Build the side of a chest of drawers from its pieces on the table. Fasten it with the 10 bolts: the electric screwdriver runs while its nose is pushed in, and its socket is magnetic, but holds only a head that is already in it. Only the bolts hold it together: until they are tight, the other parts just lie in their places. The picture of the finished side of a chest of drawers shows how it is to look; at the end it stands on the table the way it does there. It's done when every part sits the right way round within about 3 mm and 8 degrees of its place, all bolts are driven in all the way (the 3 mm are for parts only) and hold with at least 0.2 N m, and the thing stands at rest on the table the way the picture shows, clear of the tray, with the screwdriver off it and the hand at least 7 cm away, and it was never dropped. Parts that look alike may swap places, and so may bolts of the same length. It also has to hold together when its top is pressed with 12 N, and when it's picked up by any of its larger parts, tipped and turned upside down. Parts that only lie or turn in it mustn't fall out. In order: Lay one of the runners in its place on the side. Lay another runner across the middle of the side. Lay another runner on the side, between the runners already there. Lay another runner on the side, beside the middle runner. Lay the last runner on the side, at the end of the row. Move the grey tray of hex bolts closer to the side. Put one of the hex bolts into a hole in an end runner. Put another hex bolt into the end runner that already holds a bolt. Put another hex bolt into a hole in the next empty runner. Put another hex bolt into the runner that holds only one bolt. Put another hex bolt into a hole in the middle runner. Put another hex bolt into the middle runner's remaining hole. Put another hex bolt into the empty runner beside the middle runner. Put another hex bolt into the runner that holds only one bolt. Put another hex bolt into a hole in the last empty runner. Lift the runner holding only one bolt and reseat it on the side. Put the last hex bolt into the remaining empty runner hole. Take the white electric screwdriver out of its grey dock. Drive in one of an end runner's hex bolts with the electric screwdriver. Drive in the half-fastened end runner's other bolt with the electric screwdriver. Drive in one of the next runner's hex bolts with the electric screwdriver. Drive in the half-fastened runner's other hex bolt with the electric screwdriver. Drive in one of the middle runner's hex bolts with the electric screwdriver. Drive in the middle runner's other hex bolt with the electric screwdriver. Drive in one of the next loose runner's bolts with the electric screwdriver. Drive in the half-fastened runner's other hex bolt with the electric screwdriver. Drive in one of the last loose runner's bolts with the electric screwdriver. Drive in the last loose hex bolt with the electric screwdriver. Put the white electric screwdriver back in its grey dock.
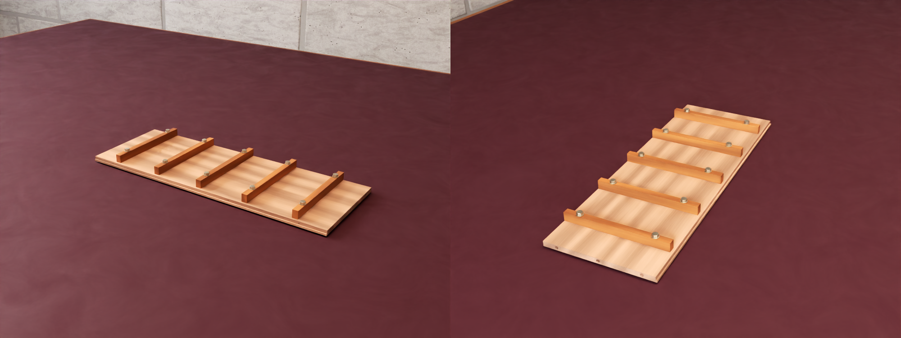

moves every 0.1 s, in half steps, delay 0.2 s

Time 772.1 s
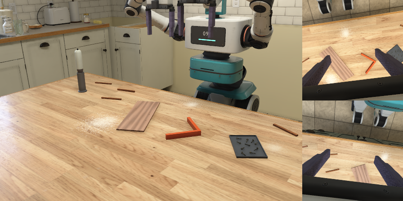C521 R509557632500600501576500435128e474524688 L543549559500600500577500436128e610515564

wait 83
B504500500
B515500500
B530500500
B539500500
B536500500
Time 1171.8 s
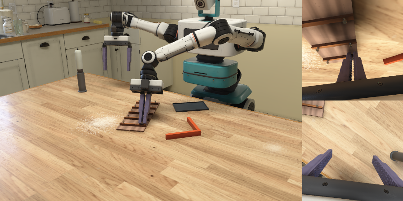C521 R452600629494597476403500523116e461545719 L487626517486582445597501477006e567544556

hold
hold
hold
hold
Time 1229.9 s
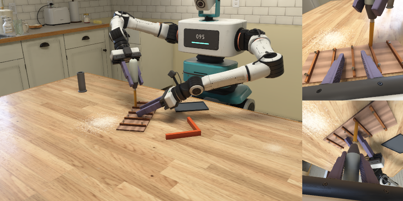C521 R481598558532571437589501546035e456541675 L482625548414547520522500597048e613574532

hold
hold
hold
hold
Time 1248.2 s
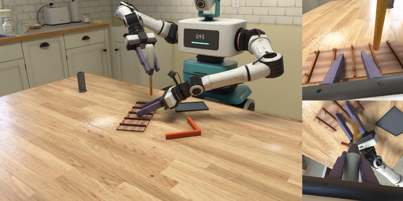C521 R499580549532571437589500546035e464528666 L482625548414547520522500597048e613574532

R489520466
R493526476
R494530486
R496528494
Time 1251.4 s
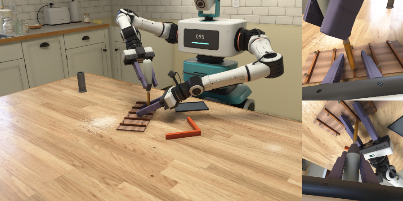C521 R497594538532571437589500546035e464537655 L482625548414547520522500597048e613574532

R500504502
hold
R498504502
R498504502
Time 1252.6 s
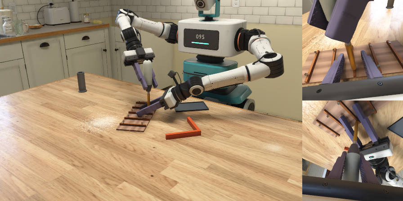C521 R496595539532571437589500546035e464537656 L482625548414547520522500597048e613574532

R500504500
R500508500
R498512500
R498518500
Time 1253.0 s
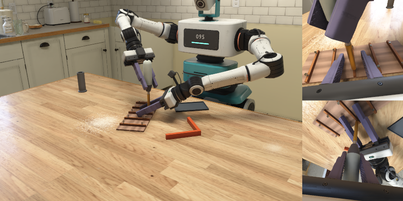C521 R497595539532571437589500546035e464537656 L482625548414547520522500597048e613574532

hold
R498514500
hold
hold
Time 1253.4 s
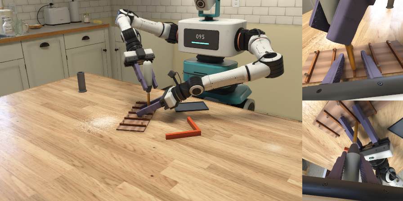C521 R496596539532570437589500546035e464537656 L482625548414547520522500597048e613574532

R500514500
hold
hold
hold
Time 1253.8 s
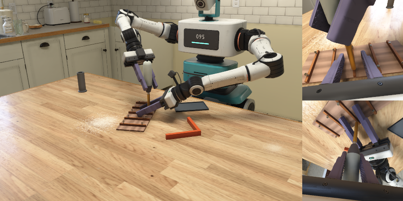C521 R496596539532570437589500546035e464537656 L482625548414547520522500597048e613574532

hold
R500514498
hold
hold
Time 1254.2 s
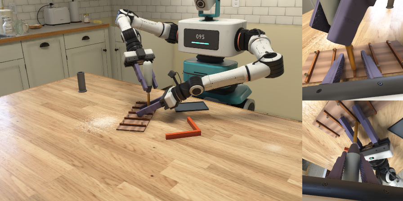C521 R497596539532570437589501546035e464537656 L482625548414547520522500597048e613574532

R498514500
hold
hold
hold
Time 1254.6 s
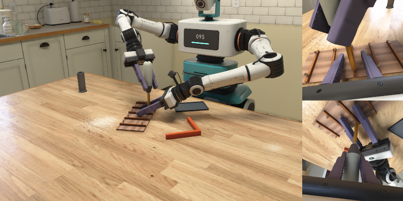C521 R497596539532571437589501546035e464537655 L482625548414547520522500597048e613574532

hold
R500514500
hold
hold
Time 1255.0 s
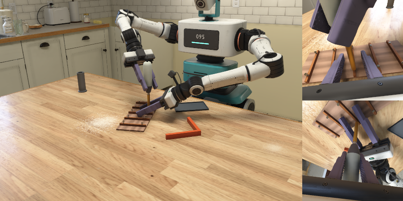C521 R496596539532570437589500546035e464537655 L482625548414547520522500597048e613574532

hold
R500514498
hold
hold
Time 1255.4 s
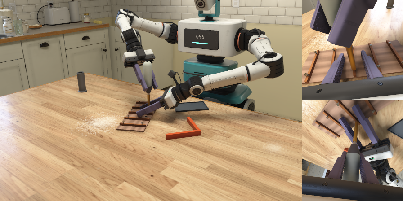C521 R497597539532570437589501546035e464537656 L482625548414547520522500597048e613574532

hold
hold
hold
R498514500
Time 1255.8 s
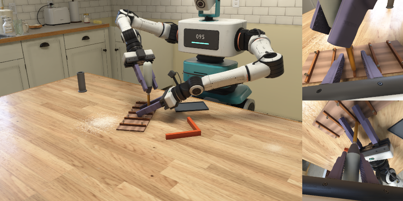C521 R497597539532571437589501546035e464537655 L482625548414547520522500597048e613574532

hold
hold
hold
hold
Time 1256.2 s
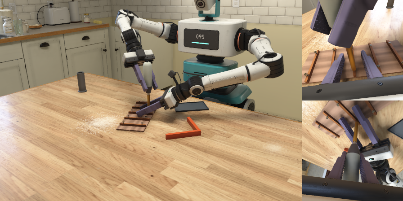C521 R496597539532570437589500546035e464538655 L482625548414547520522500597048e613574532

hold
hold
R500514498
hold
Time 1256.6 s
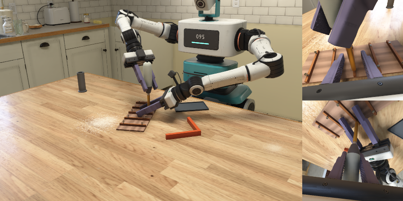C521 R496597539532570437589500546035e464538655 L482625548414547520522500597048e613574532

hold
hold
hold
hold
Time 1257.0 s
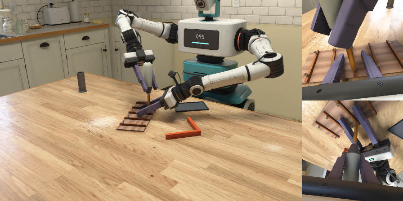C521 R497597539532571437589500546035e464538655 L482625548414547520522500597048e613574532

R500514500
hold
hold
hold
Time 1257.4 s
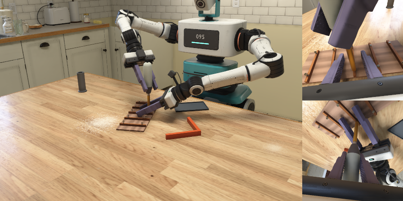C521 R497597539532571437589500546035e464538655 L482625548414547520522500597048e613574532

hold
hold
R498514500
R498514498
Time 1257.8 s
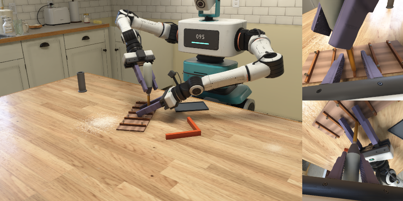C521 R497597539532571437589501546035e464538655 L482625548414547520522500597048e613574532

hold
hold
hold
hold
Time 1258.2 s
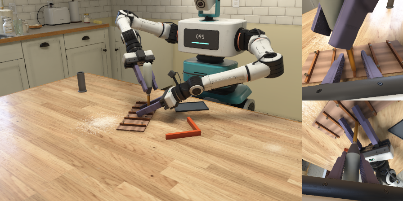C521 R496598539532571437589500546035e464538655 L482625548414547520522500597048e613574532

hold
hold
hold
hold
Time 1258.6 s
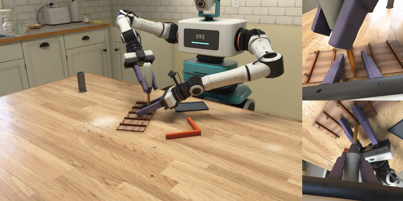C521 R496598539532571437589500546035e464538655 L482625548414547520522500597048e613574532

hold
hold
hold
R500510500
R500506500
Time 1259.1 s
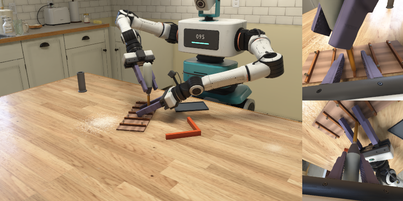C521 R496598539532571437589500546035e464538655 L482625548414547520522500597048e613574532

R500500500
R500494500
R500490500
R500484500
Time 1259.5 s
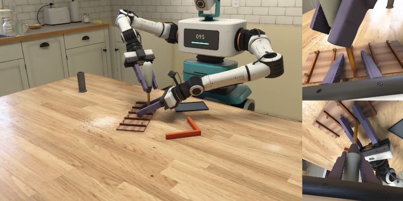C521 R497597539532571437589501546035e464537655 L482625548414547520523500597048e613574532

R498480500
R498484498
R496490498
R488488502
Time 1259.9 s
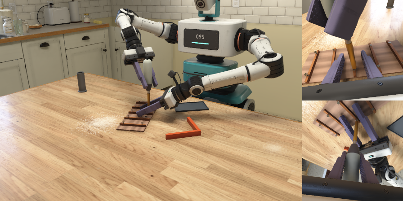C521 R497594539532571437589500546035e464536656 L482625548414547520522500597048e613574532

R478486505
R468486507
R458490509
R448496513
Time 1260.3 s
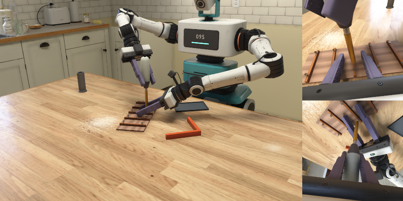C521 R493591540532571437589500546035e464536657 L482625548414547520522500597048e613574532

R448500513
R454504511
R464508509
R474510505
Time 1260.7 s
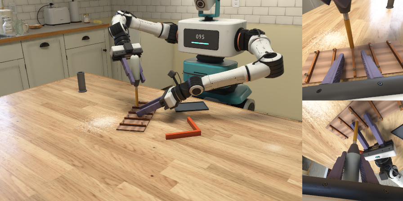C521 R483590543533571437589500546035e461539660 L482625548414547520522500597048e613574532

R484508502
R492506500
R498504498
hold
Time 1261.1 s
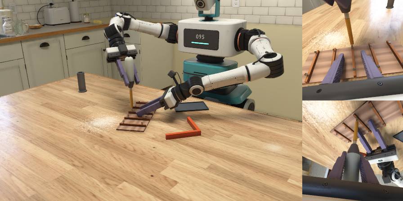C521 R478592544532571437589500546035e460541662 L482625548414547520522500597048e613574532

R500502500
hold
hold
hold
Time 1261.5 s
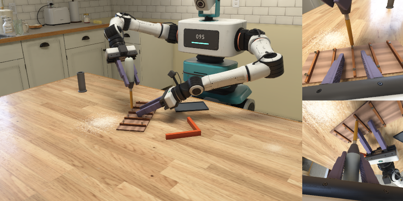C521 R478593544532571437589500546035e460541662 L482625548414547520522500597048e613574532

hold
hold
hold
hold
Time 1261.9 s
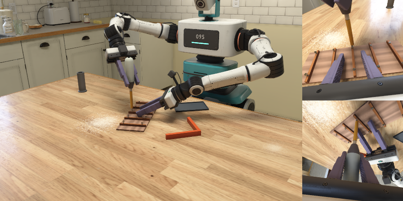C521 R478593544532571437589500546035e460541662 L482625548414547520522500597048e613574532

hold
hold
hold
hold
hold
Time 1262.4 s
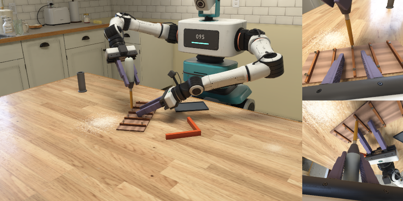C521 R478593544532571437589500546035e460541662 L482625548414547520522500597048e613574532

hold
R498504498
R498506498
R498508500
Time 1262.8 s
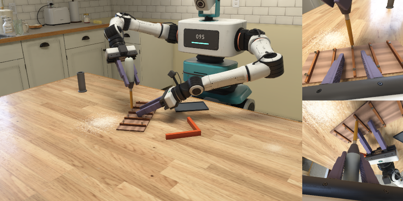C521 R478593544532571437589500546035e460541662 L482625548414547520522500597048e613574532

R500506500
R498506500
R498506498
hold
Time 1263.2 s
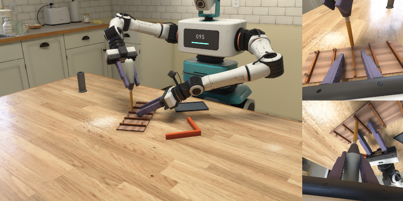C521 R478594544532571437589500546035e459542662 L482625548414547520522500597048e613574532

R498506498
R498506498
hold
hold
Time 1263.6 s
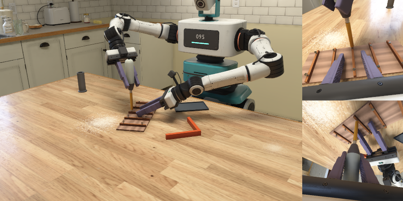C521 R478594543532571437589500546035e459542661 L482625548414547520522500597048e613574532

hold
hold
hold
hold
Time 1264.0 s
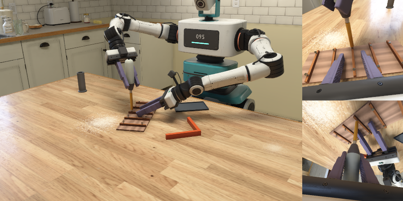C521 R478595543532571437589500546035e459542661 L482625548414547520522500597048e613574532

hold
hold
hold
hold
R498508498
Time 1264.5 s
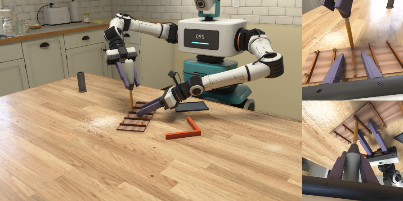C521 R478595543532571437589500546035e459542661 L482625548414547520522500597048e613574532

R498512498
R498516498
R500514498
hold
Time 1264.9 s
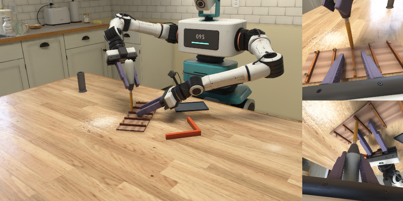C521 R478595543532571437589500546035e459543661 L482625548414547520522500597048e613574532

hold
R498512500
hold
R498510498
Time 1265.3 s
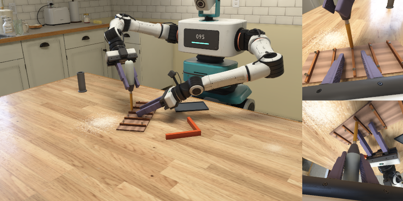C521 R478596543532571437589500546035e459543661 L482625548414547520522500597048e613574532

hold
R500506498
R500500498
R500498498
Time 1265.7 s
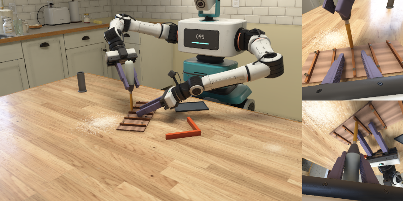C521 R478596543532571437589500546035e459543661 L482625548414547520522500597048e613574532

hold
hold
hold
hold
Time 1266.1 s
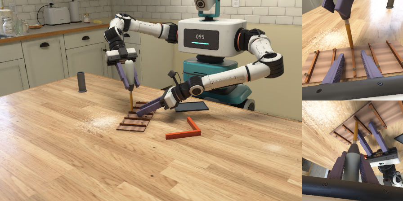C521 R478595543532571437589500546035e459543661 L482625548414547520523500597048e613574532

hold
hold
hold
R498504500
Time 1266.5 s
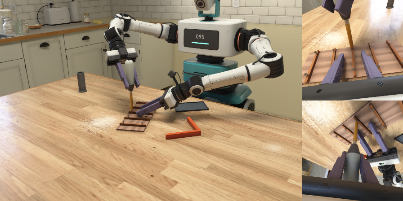C521 R478595543532571437589500546035e460543661 L482625548414547520523500597048e613574532

R500508500
R500514500
R500516498
R498516498500500498500
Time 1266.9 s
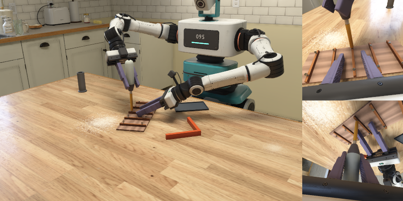C521 R478595543532571437589500546035e459543661 L482625548414547520522500597048e613574532

hold
hold
hold
hold
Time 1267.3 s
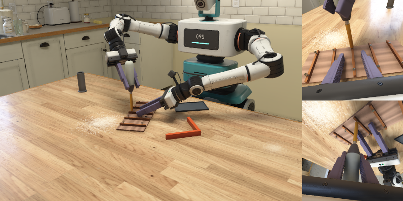C521 R478596543532571437589500546035e459543661 L482625548414547520522500597048e613574532

hold
R500514498
hold
hold
